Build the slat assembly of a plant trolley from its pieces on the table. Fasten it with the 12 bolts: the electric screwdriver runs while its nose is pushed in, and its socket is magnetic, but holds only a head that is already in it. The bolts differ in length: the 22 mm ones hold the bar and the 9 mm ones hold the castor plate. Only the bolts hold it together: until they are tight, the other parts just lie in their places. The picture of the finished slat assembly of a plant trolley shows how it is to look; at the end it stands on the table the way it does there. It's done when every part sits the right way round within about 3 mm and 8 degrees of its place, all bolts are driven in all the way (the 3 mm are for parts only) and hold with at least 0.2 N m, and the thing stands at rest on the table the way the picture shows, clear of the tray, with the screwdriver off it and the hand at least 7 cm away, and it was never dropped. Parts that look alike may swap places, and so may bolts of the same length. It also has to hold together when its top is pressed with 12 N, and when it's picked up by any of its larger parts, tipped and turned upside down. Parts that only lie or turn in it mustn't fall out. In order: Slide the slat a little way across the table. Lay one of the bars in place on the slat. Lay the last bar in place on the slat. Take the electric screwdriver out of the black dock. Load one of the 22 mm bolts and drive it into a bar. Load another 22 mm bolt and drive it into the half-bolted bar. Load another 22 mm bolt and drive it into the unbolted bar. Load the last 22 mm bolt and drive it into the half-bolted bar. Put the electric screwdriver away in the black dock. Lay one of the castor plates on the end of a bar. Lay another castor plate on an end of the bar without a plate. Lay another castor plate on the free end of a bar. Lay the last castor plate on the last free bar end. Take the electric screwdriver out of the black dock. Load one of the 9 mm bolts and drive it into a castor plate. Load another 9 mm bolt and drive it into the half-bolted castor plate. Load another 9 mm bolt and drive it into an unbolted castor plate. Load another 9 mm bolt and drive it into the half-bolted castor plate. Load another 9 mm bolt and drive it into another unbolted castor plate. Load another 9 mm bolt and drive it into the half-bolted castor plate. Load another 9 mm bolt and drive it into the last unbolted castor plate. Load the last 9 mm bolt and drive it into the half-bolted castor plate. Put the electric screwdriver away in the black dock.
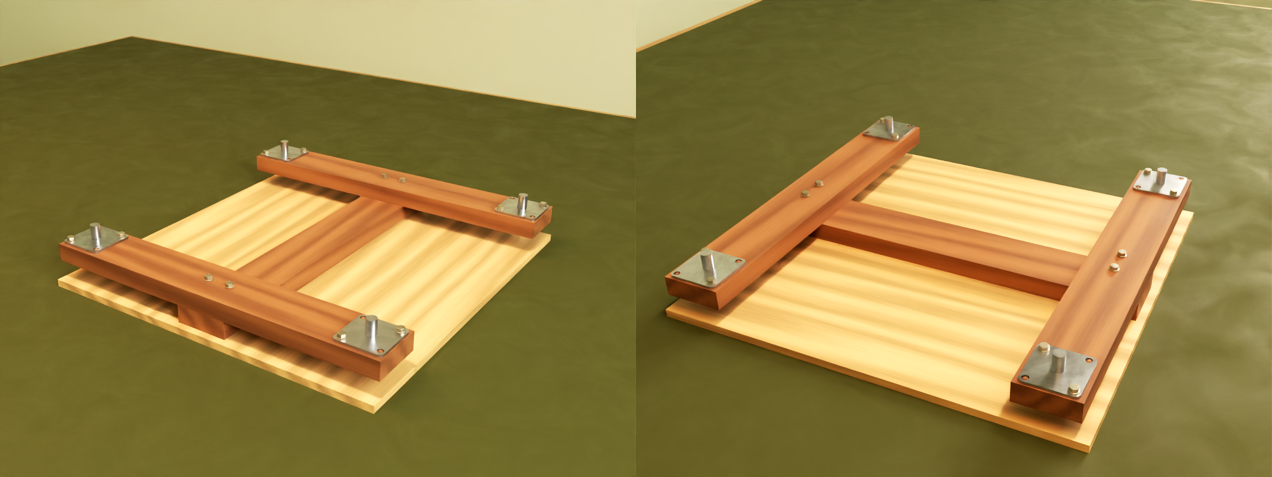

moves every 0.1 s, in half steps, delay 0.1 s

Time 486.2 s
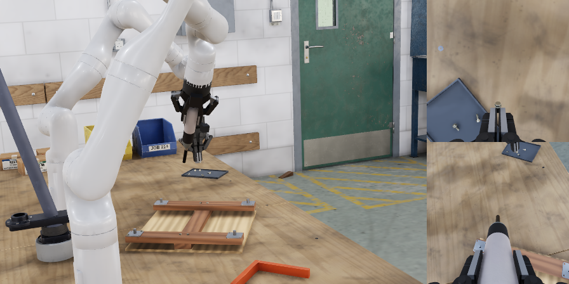C511 R482566673481581555598518507032e480475557 L480618767505598479411495455002e429489747

L477486408476498495500e471480497
L476484410474498494500
L479484409474498494500
L477486413476498495500
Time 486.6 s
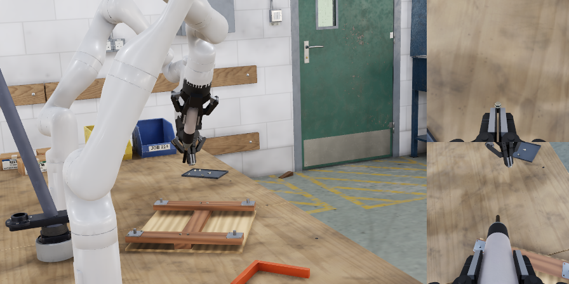C511 R482566673481581555598518507032e480475557 L476615748510592463411491455002e422485747

L477486408476498496500
L476484410476498495500
L478484411476498495500
L478486411476498495500
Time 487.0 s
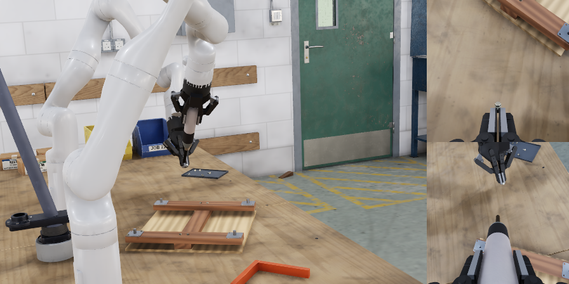C511 R482566673481581555598518507032e480475557 L471612730513585450411487456002e418483747

L484494413478498495500e492502508
L490504420484500498500
L499514439490500498500
L505518461
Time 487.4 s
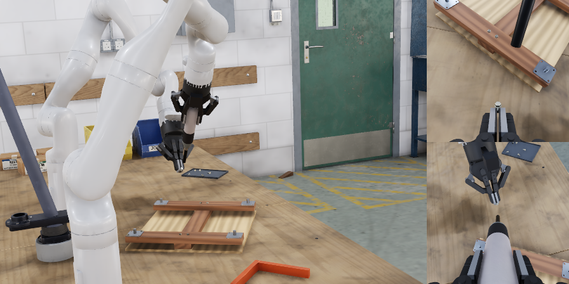C511 R482566673481582555598518507032e480474557 L468612711515577438411483457002e417483749

L505512483
L500504494
hold
hold
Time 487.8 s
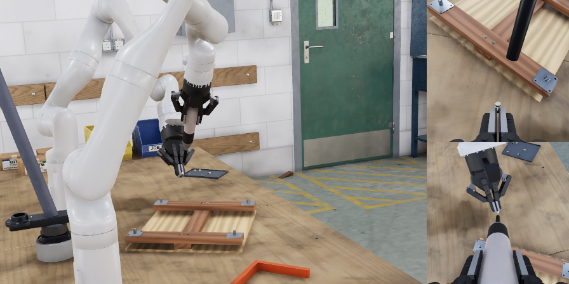C511 R482565673481582555598518507032e480474557 L469614709516577438411483457002e418484749

hold
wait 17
R498506506
R494518515
R492528518
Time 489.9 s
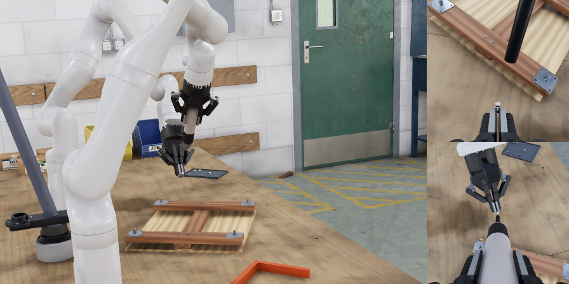C511 R481567675481582555598518507032e481475559 L469614709516577438411483457002e418484749

R492526518
R494522515
R495518513
R496516509
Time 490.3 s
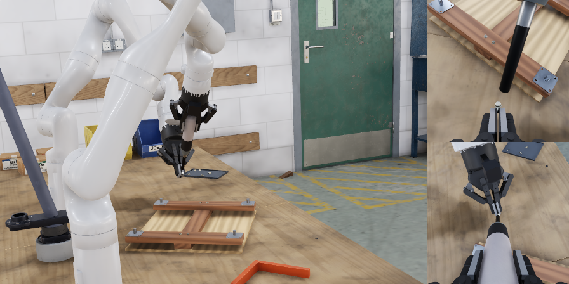C511 R480572678481582555598518507032e483477563 L469614709516577438411483457002e418484749

R497508507
R498502506 L500498500
R501500503 L500500500
L500498500
